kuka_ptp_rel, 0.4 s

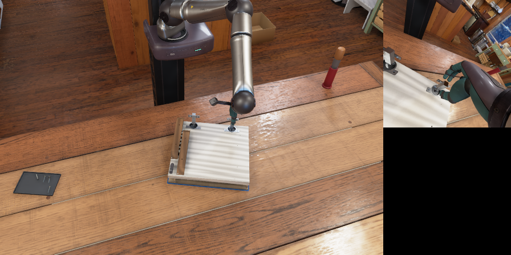R joints -33 70 -46 68 -125 -101 8, 513 123 113, -5 0 -100, -91 42 5, 32, tips 15 23 125, 24 70 125, 6 70 125, -10 41 65, -22 40 58. Torso joints 704. Base. Camera 1362 -338 1087, -64 21 -74, 31 95 1

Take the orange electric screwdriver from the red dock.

PTP_REL {A1 -0.34, A2 -2.81, A3 -0.95, A4 -0.06, A5 -1.21, A6 -2.47, A7 0.94}
GRIP(31.9)
SET_ring({ring_x 0.0, ring_y 0.3, ring_z 1.0})
SET_little({little_x 0.7, little_y -1.0, little_z 1.5})
